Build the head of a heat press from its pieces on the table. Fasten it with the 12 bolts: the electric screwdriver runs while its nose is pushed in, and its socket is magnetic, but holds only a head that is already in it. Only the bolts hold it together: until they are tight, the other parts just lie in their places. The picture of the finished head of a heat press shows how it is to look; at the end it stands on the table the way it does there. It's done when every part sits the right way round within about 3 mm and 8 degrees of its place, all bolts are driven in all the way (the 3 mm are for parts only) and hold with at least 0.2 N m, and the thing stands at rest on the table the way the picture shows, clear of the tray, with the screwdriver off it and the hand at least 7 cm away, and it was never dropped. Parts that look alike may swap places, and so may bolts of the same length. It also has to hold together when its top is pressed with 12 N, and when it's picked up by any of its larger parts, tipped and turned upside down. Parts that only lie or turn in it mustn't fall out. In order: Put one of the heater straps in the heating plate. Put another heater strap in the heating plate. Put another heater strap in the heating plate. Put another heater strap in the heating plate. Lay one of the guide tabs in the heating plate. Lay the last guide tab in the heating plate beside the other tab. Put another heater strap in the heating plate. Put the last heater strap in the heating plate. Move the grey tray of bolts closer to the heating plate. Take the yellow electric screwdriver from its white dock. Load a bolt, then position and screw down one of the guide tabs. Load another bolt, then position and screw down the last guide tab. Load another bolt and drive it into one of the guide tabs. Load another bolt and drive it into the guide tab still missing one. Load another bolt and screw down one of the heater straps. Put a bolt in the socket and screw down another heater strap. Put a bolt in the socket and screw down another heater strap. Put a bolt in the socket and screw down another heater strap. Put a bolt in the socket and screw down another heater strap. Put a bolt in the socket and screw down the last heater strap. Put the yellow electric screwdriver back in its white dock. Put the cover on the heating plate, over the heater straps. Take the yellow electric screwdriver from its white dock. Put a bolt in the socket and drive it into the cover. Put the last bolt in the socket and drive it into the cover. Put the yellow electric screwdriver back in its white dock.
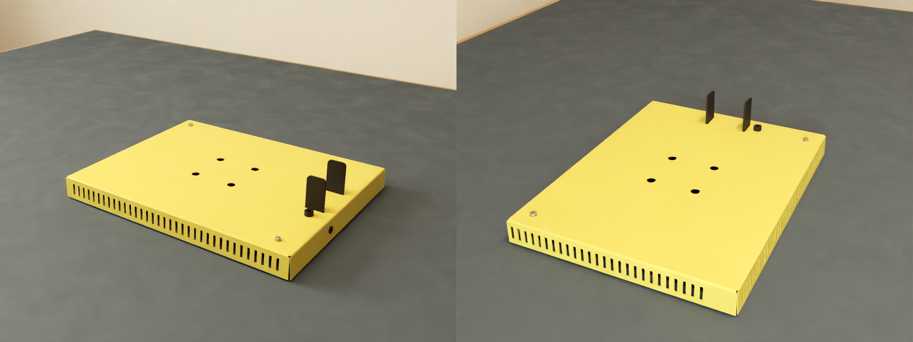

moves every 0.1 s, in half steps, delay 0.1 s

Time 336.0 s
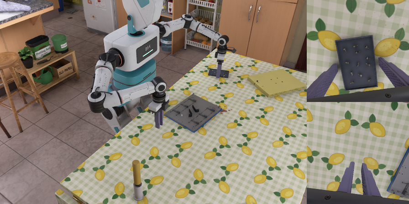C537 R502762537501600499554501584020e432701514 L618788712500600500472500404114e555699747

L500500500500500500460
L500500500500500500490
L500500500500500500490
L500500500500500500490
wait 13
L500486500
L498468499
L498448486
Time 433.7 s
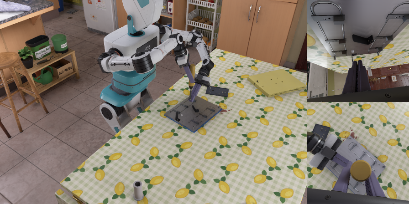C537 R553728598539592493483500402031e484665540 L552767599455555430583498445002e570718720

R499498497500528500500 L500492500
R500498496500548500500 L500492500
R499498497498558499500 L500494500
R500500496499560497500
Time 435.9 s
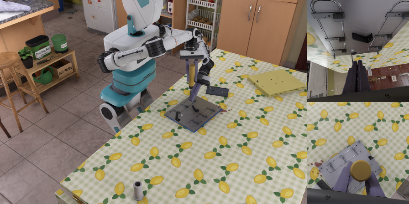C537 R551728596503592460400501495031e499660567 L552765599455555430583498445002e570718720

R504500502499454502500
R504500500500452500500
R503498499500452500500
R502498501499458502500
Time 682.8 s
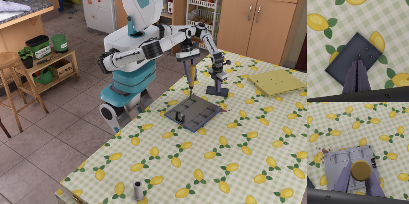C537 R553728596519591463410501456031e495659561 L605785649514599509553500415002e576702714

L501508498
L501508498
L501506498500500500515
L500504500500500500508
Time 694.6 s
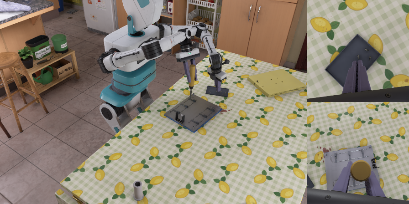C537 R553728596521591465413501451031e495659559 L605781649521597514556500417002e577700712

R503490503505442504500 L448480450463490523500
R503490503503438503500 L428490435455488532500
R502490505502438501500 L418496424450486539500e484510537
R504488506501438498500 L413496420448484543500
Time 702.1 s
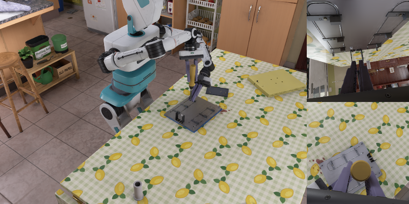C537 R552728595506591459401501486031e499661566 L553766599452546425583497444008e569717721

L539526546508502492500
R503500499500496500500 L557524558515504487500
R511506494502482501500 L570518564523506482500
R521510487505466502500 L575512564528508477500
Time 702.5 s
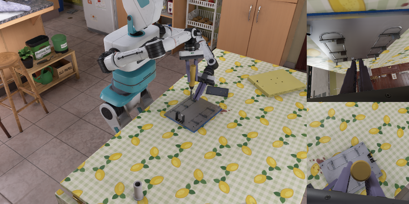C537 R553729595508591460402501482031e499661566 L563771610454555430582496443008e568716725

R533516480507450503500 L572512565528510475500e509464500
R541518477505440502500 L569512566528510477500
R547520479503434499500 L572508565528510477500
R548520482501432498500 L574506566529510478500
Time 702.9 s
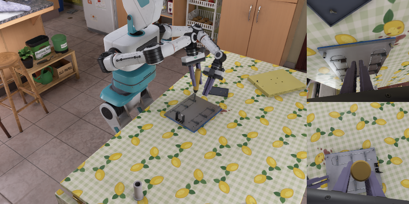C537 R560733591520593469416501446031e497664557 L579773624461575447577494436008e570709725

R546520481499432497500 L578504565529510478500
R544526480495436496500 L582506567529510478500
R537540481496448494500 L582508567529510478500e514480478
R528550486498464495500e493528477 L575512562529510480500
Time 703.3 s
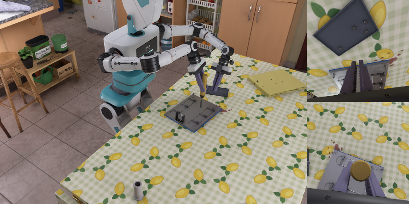C537 R570739587535592482452501412031e493670547 L597774639472590467571496430008e572705722

R517548492499482497500 L560522548523508484500
R508536497498494499500 L540534533516506489500
R502518501 L520540520
L506534507503502497500
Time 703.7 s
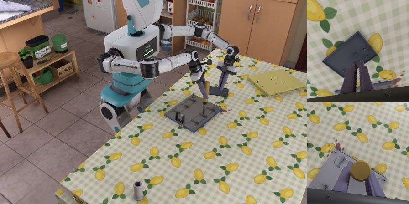C537 R574748585539591486463501407031e492676544 L608779648480596482567500426008e574703718

L499518502
R498496499
hold
hold
hold
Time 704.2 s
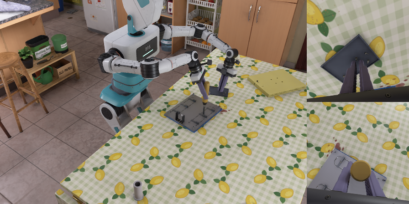C537 R574748585539591485463501407031e492676544 L608783649481597483566500425008e574705717

hold
L500500500
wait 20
R500500500 L498504499
R499502502 L495512498
R497504501 L494514499
R497506501 L497512501
L500508500
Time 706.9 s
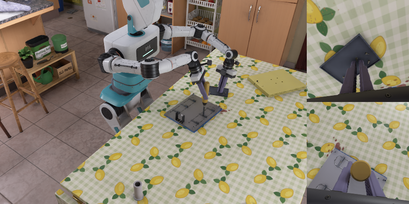C537 R574749585539591485463501407031e492676544 L608785648481597483566500425008e574705717

hold
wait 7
R498500499
R498496499
hold
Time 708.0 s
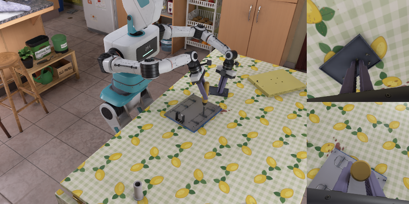C537 R574749585539591485463501407031e492676544 L608786648481597483566500425008e574706717

R500498500
R500502500
R500504500
hold
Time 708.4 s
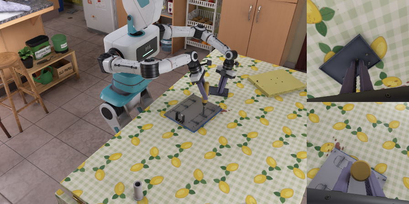C537 R573749585539591485463501407031e492676544 L608786648481597483566500425008e574706717

R500500500
hold
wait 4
R500500500
R500504500
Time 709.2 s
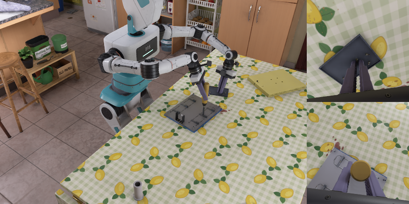C537 R573750585539591485463501407031e492677544 L608786648481597483566500425008e574706717

R500504500
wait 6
R500504500 L500502500500500500492
hold
R502508501
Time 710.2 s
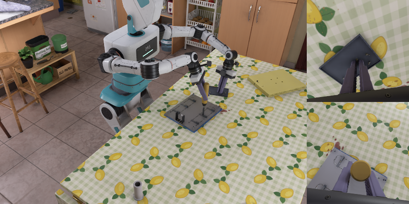C537 R573750585539591485463501407031e492677544 L608786648481597483566500425008e574706717

R502512501
R501514503
R499512502
R500512500
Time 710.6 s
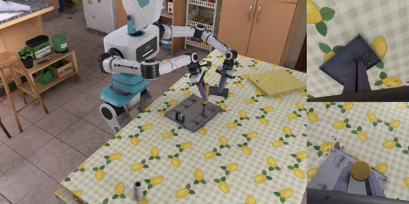C537 R573751585539591485463501407031e493677544 L608786648481597483566500425002e574706717

hold
hold
R500512500
L500500500
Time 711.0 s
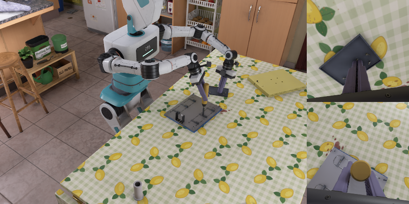C537 R573752585539591485463501407031e493677544 L608786648481597483566500425002e574706717

R500512500 L498496499
L499490497
L499484497
L501484498
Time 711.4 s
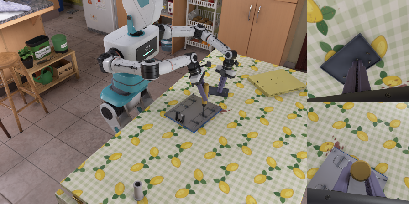C537 R573752585539591485463501407031e493677544 L607785648481597483566500425002e574706717

R500512500
L500498500
hold
hold
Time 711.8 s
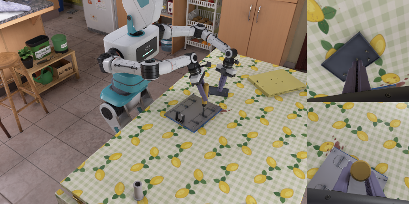C537 R573752585539591485463501407031e493678544 L607783648481597483566500425002e574705718

hold
R500512500
hold
R502514501
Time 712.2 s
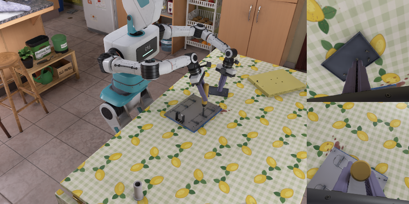C537 R573752585539591485463501407031e493678544 L607783648481597483566500425002e574705718

hold
R500514500
hold
hold
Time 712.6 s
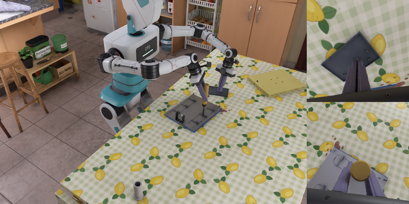C537 R573752585539591485463500407031e493678544 L607783648481597483566500425002e574705718

hold
hold
hold
hold
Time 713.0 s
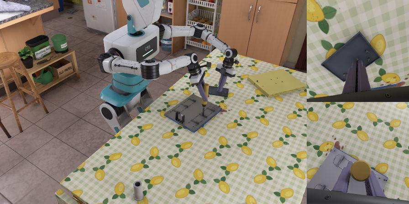C537 R573752585539591485463501407031e493678544 L607783648481597483566500425002e574705718

hold
hold
hold
hold
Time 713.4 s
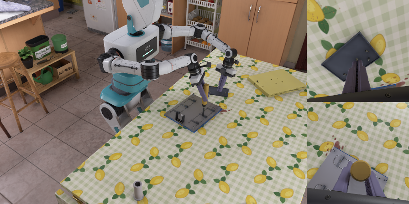C537 R573752585539591485463501407031e493678544 L607783648481597483566500425002e574705718

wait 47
R498508499 L500496500
R497492501 L498478499498504499500
R493470506 L492464494492512499500
R482448512 L478468481484528497500
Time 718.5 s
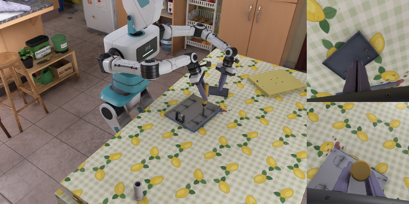C537 R573751585539591485463501407031e492677544 L607781648481597483565499424002e574704718

R470424517 L465478471477544492500
R458426525 L456490461468554488500e490498522
R449432530 L452496455463562486500
R444436532 L450496456462564481500
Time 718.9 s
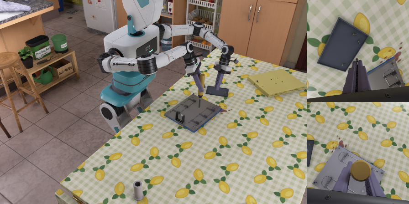C537 R567738589539591485463501407031e490670543 L600776642479594473539482410002e572703723

R447442531 L444494458461562478500
R456456524 L444494458460560476500
R468476518 L446498459460558471500
R481500513 L449496458461558470500
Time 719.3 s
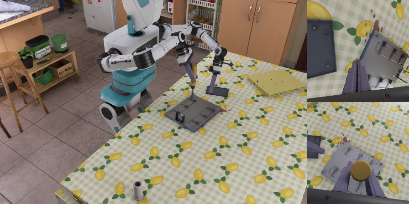C537 R555726596539591485463501407031e486662544 L586775632477586454484450415002e569705728

R492512508 L451496458460556467500
R498512504 L451496458459554464500
L447498457461552461500
L447496457460550458500
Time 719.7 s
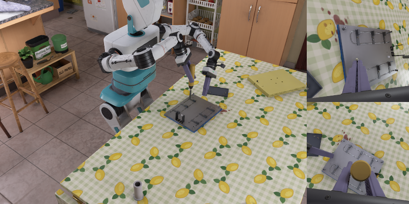C537 R553728597539591485463501407031e486662544 L575774623475576440439439449002e566708732

L449494458460548456500e493510506
L450494460459546454500
L450496460460544452500
L451494463459540449500
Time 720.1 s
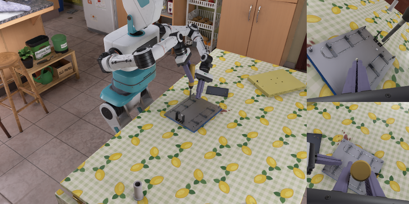C537 R553728597539591485463501407031e486662544 L563773613475564427410457494002e564711733

L453490462461536450500
L459486460467530457500
L466484459474522464500
L476482461486512478500
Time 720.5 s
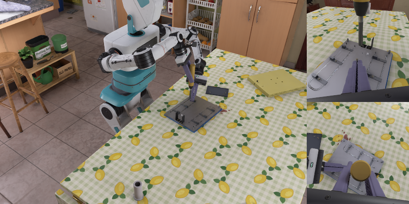C537 R553728597539591485463501407031e486662544 L554771605475551418403492525002e563717733

L483484469495506491500e514502478
L492490483498502499500
hold
R499498502
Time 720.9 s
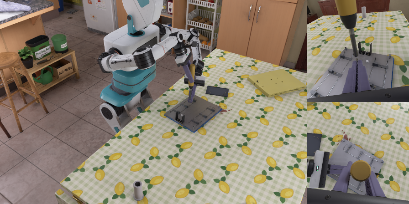C537 R553728597539591485463501407031e486662544 L551768599475549417404500529002e565718729

hold
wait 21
L500498500
L500492500
R500498500500502500500 L500484500
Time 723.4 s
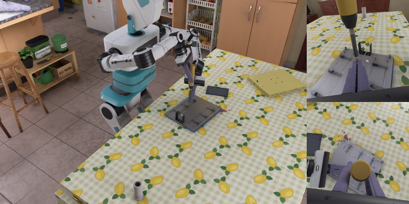C537 R553728598539591485463501407031e486662544 L551768600475549416404500529002e565718729

R499498497500522500500 L500482500
R497498497500546500500 L502486501
R499500497498558499500
R497502497500560500500 L498494499498500499500
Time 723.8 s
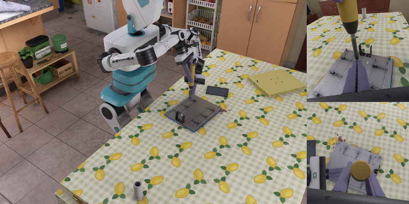C537 R553727597534591477443501418031e489660548 L551765600475549417404500529002e565717729

R495502496500558500500
R496502498500558500500
R496504498499558497500 L500496500
R495506498499558497500
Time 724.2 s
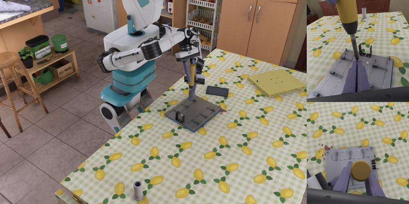C537 R552727596520591464412500452031e495659559 L551765600475549417404500529002e565717729

R495504498500558500500
R495504498500560500500
R496502500500558500500
R496502500500556500500
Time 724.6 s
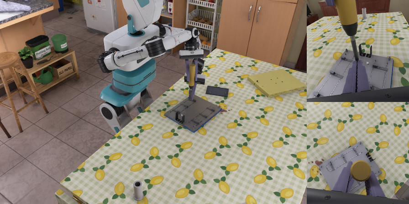C537 R551728595502591459400500495031e499660567 L551765600475549416404500529001e565717729

R496500500501536498500
hold
R500500500
hold
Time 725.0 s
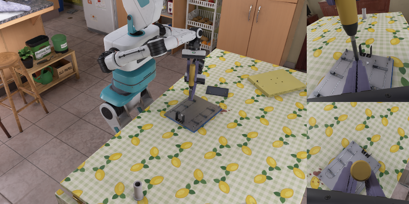C537 R551728595494591459401501517031e501661571 L551765600475549416404500529001e565717729

R502502501500500500500
hold
R500500500
hold
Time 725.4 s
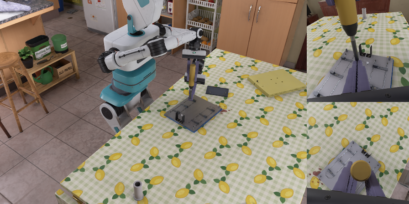C537 R551728595493591459401500517031e501662571 L551765600475549416404500529001e565717729

hold
hold
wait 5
L498500499500500500514
L498500499500500500508
